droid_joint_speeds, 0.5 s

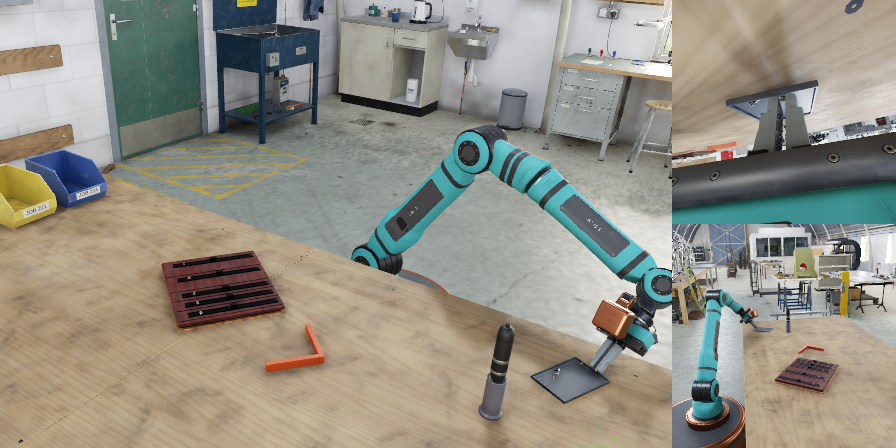R joints -76 30 85 -45 79 117, 421 757 23, 65 -31 -70, 44 90 1, 6. Base. Camera 1671 808 858, -77 -47 -43, -54 84 5

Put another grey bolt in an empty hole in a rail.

[0.05, -0.23, 0.15, 0.04, -0.08, -0.19, 0.94, 0.000, 0.000, 0.000]
